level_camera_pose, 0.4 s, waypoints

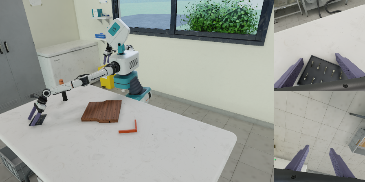R -418 732 2360, -30 94 16, -47 0 -88, 66. L -875 853 1285, -51 77 -39, -61 -1 79, 104. Base. Camera 875, -2 44 90, 100 4 0
R395683840470594516453500412066 L281713571449577461439499579104 B500500500

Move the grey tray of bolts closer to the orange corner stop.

L285715574450577461439500579104
